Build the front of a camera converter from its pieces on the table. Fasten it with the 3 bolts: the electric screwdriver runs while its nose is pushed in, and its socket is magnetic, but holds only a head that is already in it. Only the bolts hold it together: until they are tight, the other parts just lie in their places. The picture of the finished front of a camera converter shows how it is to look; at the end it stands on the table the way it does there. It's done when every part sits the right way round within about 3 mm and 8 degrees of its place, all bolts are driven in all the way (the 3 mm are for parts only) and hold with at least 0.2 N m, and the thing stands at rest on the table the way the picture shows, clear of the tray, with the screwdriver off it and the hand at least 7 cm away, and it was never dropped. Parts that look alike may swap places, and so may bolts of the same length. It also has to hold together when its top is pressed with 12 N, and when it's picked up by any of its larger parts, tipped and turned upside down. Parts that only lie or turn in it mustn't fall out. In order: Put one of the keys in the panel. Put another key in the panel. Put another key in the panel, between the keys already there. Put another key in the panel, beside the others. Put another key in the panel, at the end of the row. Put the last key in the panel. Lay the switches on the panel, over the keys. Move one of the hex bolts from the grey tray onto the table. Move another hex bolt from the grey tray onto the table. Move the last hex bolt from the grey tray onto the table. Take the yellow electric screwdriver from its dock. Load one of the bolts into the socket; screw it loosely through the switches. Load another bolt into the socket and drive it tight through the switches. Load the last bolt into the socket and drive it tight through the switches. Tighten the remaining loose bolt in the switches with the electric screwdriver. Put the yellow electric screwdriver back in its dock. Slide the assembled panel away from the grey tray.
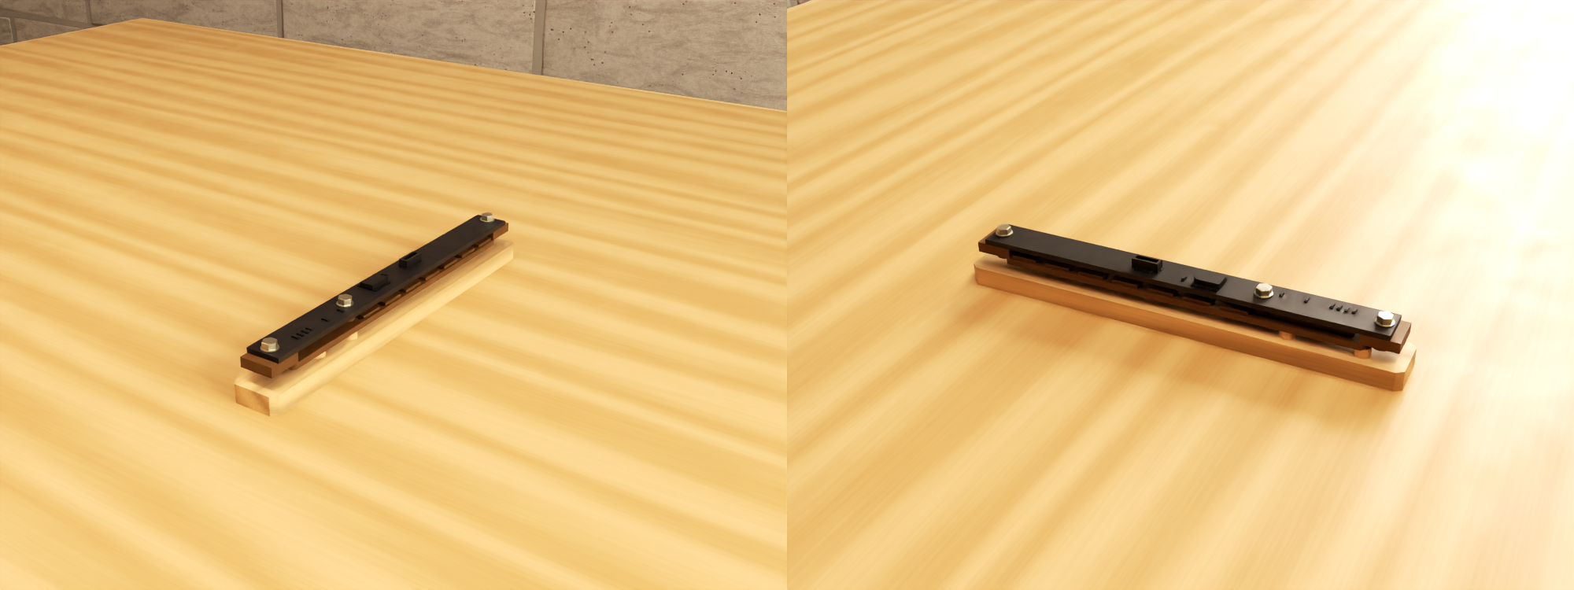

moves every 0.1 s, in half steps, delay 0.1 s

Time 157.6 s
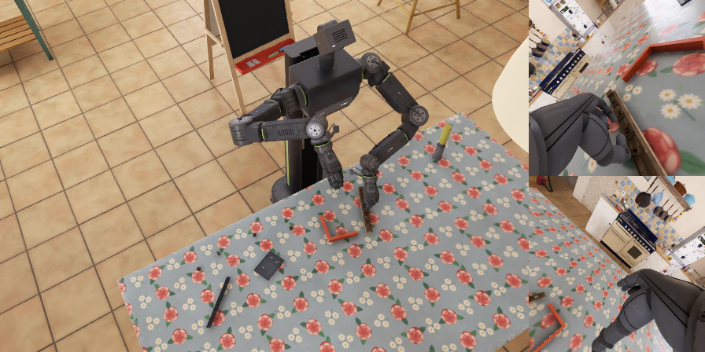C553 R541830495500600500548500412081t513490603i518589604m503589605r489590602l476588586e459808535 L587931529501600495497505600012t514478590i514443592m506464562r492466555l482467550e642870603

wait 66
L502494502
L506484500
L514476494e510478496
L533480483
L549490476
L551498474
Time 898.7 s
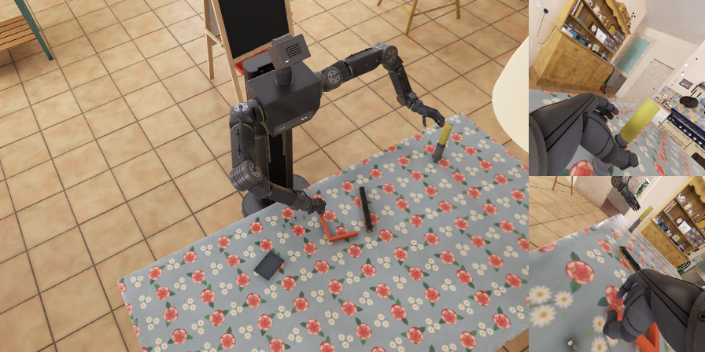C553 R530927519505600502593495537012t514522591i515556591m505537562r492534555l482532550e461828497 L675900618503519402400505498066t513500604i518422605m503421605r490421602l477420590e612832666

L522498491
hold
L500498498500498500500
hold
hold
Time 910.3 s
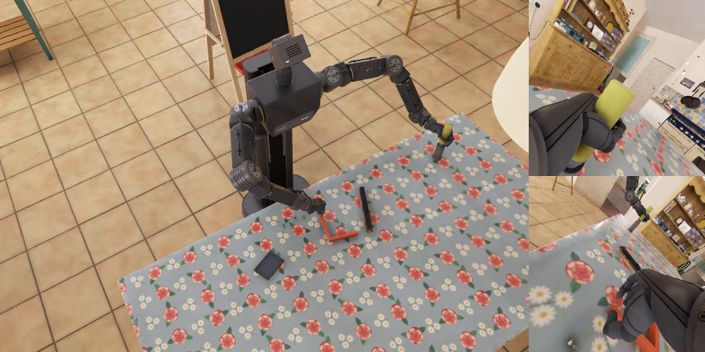C553 R530927519505600502593495537012t514522591i515556591m505537562r492534555l482532550e461828497 L683901590504519402400505497000t513461599i518458604m504461601r490460603l477455591e617839656

L496460502i497524487l500503499
L496448502i497525486
L496434502502500498500i497523487
L496414502
L494404502l501501500e470466553
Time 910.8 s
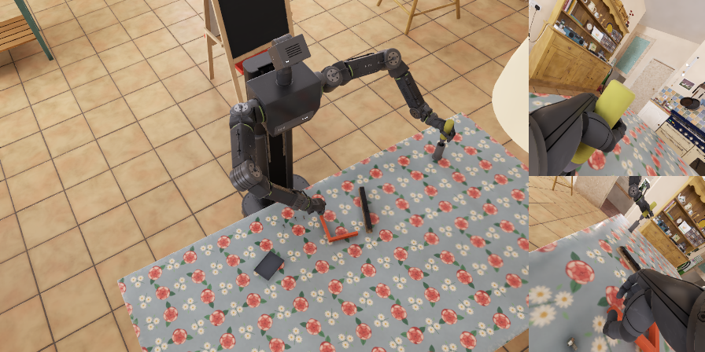C553 R530927519505600502593495537012t514522591i515556591m505537562r492534555l482532550e461828497 L683891590505519402400505496000t514463600i518458605m505463602r490462603l477457590e615835661

L494404500500500500500
L494418500
L496438500t502478488i497523487l502502500
L498460500
Lt502478489
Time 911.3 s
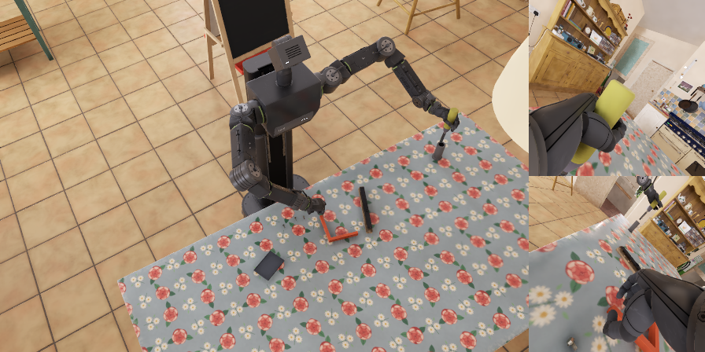C553 R530927519505600502593495537012t514522591i515556591m505537562r492534555l482532550e461828497 L682874590505519402400505496000t514463600i518458605m505463602r490462603l477457591e609828670

Ll502503499
Lt502479489i497524486
hold
L496496500502500500500
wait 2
L496496502t502479490
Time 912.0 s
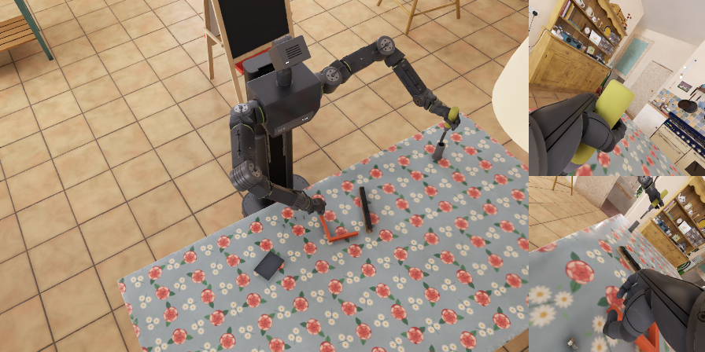C553 R530927519505600502593495537012t514522591i515556591m505537562r492534555l482532550e461828497 L683873589505520402400505496000t514463600i518459605m505463602r490462603l477458591e609827671

hold
hold
Li497524486l502503499
hold
Lt501479490
Li497525485
hold
Lt501480490
hold
hold
Lt501480491l503503499
hold
hold
hold
hold
Li497525484
hold
Lt501479490i497525484
hold
hold
hold
hold
Li497525484
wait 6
Li497526484
hold
hold
hold
hold
Li497527483
Ll502503499
hold
hold
hold
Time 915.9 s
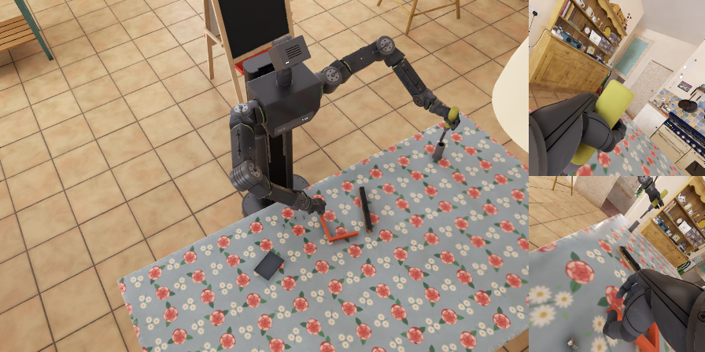C553 R530927519505600502593495537012t514522591i515556591m505537562r492534555l482532550e461828497 L683873589505520402400505496000t514464601i518459605m505464601r490462603l477459591e609827671

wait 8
Ll503503498
hold
hold
Ll502502499
hold
hold
hold
hold
hold
Ll502501500
hold
hold
hold
hold
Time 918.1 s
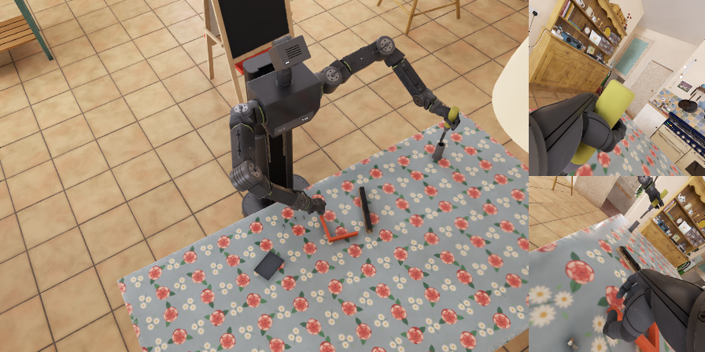C553 R530927519505600502593495537012t514522591i515556591m505537562r492534555l482532550e461828497 L683873589505520402400505496000t514464601i518459605m505464601r490462603l477458591e609827671

Ll501503499
Lt502479490
hold
Ll502503499
hold
Ll503503499
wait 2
R494494500500502500500 L490498500500502498500
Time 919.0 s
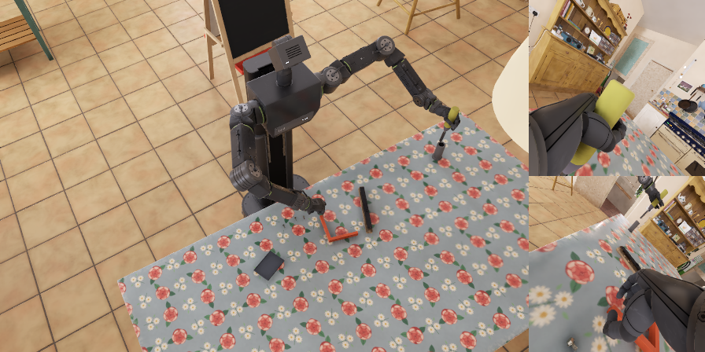C553 R530927519505600502593495537012t514522591i515556591m505537562r492534555l482532550e461828497 L683873589505520402400505496000t514464601i518459605m505464601r490462603l477459591e609827671

R488490498500506498500t500501500i500499500 L482500499500504496500
R472498493500512496500t500505500i500495501 L476502499500506494500
R454514486502520494500 L472502499500508494500
R442528484502526494500i500495500 L456506497498514490500
R442532484502526494500t500502500i501494500 L434510494497520484500
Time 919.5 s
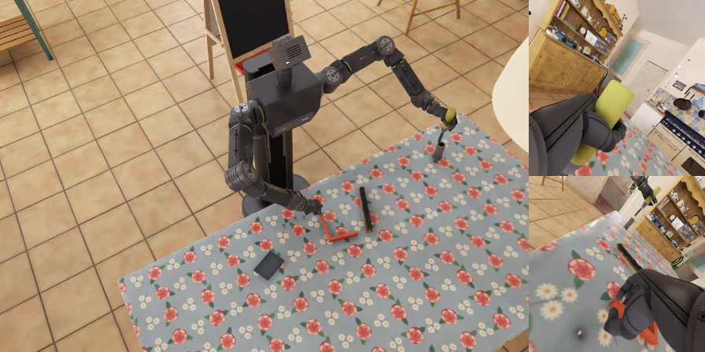C553 R525928518507600502596492528006t514526591i515552592m505537562r492534555l482532550e456828497 L679874589502519402400508500000t514464601i518459605m505464601r490462603l477459591e608827671

R452528486502522496500i501494500 L412518491495526478500
R464520491502516496500t500502500i501495500 L398524489495532476500
R478512495500510498500t500502500i501494499 L388528488493536474500
R490504498t500504500 L382528486493538472500
Rt500504499 L380530488493538472500
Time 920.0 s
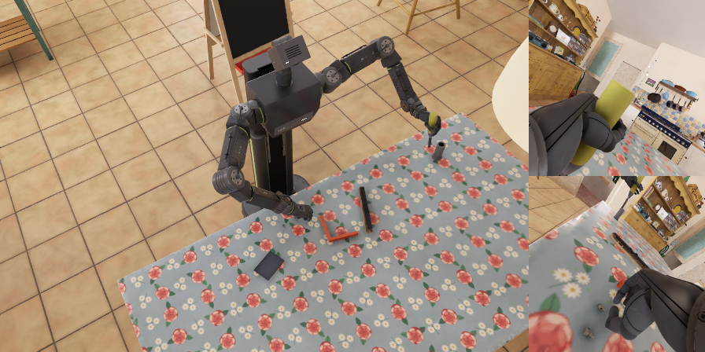C553 R517933515510599502598489515000t515529591i516544592m505537562r492534555l482532550e444835498 L658879587484516403405526520000t514464601i518459605m505464601r490462603l477459591e608827671

Rt500505500 L380530488493538472500
Rt500504500 L380530488493538472500
Rt500504500 L380528486493538472500
Rt500501499i500499499 L380528484493538470500
Rt501503498i501496498m500500499r500500499l500501499 L379528480491538470500
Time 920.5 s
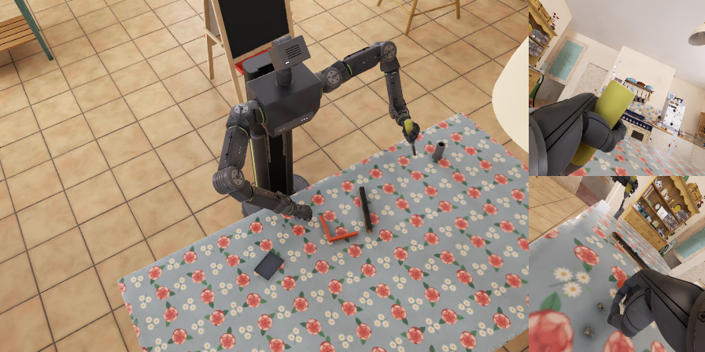C553 R517933515510599502598490515000t514534591i516543592m505537562r492534555l482532550e444835498 L632886584461516409422546541000t514464601i518459605m505464601r490462603l477460591e610830668

Rt501505497i501494497m500500497r500500497l500500498 L381528480491538470500
Rt501505497 L381530480493538472500
Ri500495497m500500497l501500498 L380532484493538472500
Rt501505497m500500497r500500498l501500498 L376532486493538470500
Rr500500498 L376530486493538470500e515528462
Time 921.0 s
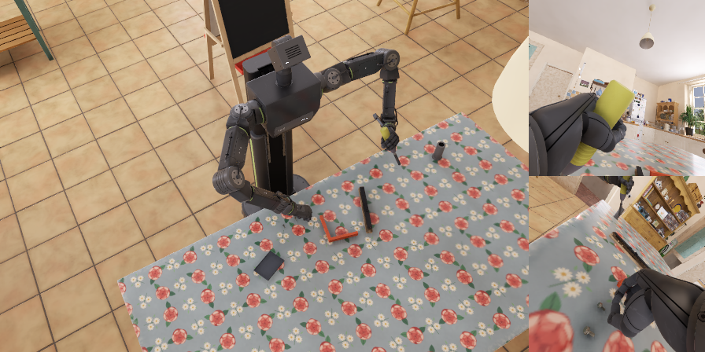C553 R517933515510599502598490515000t514534590i517542591m505537559r492534552l483533547e444834497 L605893581442521421447564556000t514464601i518459605m505464601r490462603l477460591e614836662

Rm500500497r500500498l500500498 L377530482493538470500
Rr500500498l500500498 L379528482495538470500
Rm500500497r500500498 L378530484495538470500e513530458
Rr500500498l500501498 L380528486493538470500
Rm500500498r500501498 L382526484493538470500
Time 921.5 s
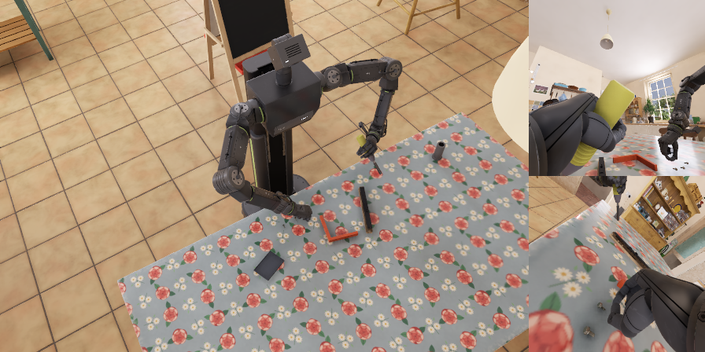C553 R517933515510599502598490515000t514534590i516542591m505537555r492534550l483533545e444835498 L581900578429530436476575562000t514464601i518459605m505464601r490462603l477460591e617842654

Rm500501498 L382526484493538470500
Rl500501499 L382526486493538468500
Rr500501499 L382526486493536468500l502502499
L380526484493536468500
Rl500501500 L380526484493536470500e502538428
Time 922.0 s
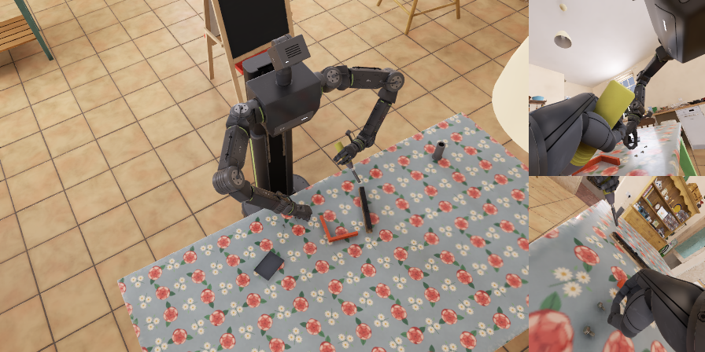C553 R517933515510599502598490515000t514534590i516542591m505538553r492535548l482534543e444834498 L552907575422544457513580558000t514464601i518459605m505464601r490462603l477460591e619850644

Rr499501499 L378526486493538470500
L378526486493538468500l501502499
L380528484493536468500
L380528484491536468500
L382526484491536470500
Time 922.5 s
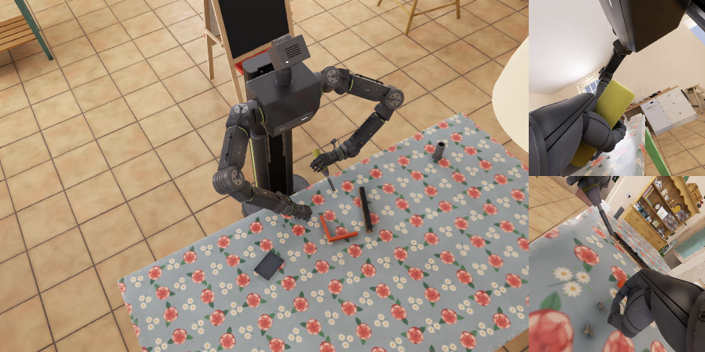C553 R517933515510599502598490515000t514534590i516542591m505538553r491536547l482535543e444834498 L526914572423559475545577545000t514464601i518459605m505464601r490462603l477461590e617860627

L382526484491536468500
L386528484493536468500
L409536475495528474500
L441544464495518482500
L473544459496510490500
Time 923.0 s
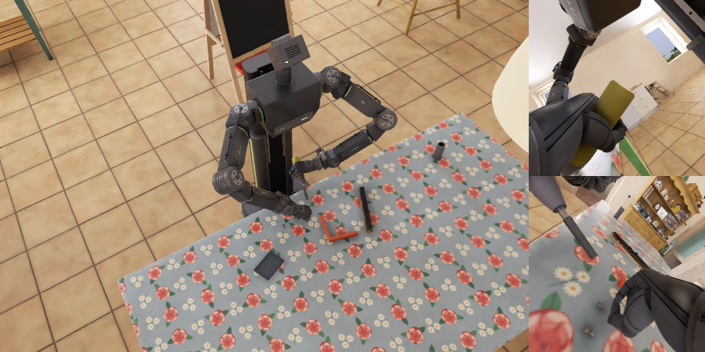C553 R517933515510599502598489515000t514534590i516542591m505538553r491536547l482535543e444834497 L502922568432573490569567527000t514464601i518459605m505464601r490462603l477461590e609869602

L493536464
L501524476
L502510490
hold
hold
